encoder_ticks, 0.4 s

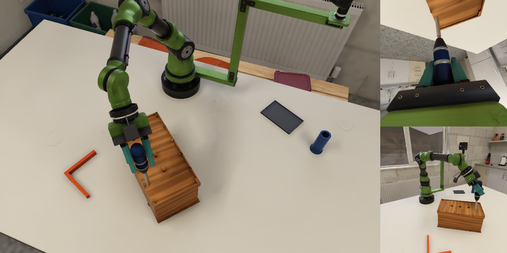R joints 31 32 55 72 -22 60 -45, 562 126 317, 46 46 -76, -67 74 4, 38. Camera 871 370 1014, -54 -20 -82, -36 93 1
2398,2418,2673,2871,1799,2735,1539,38

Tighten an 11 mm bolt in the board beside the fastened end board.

2380,2410,2663,2860,1768,2775,1514,28
